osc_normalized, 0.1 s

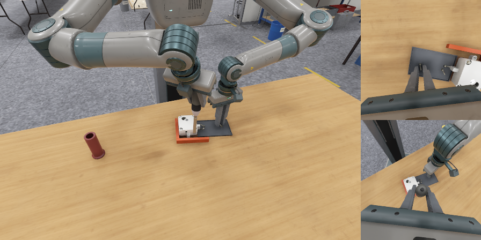R 549 -104 213, -36 36 -86, 71 71 0, 32. L 489 41 15, 0 0 -100, 9 -100 0, 14. Base. Camera 994 -313 589, -69 23 -69, 32 95 0

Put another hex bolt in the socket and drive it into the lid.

[0.000, 0.000, 0.000, 0.000, 0.000, 0.000, 0.65, 0.000, 0.000, 0.000, 0.000, 0.000, 0.000, 0.78, 0.000, 0.000, 0.000]
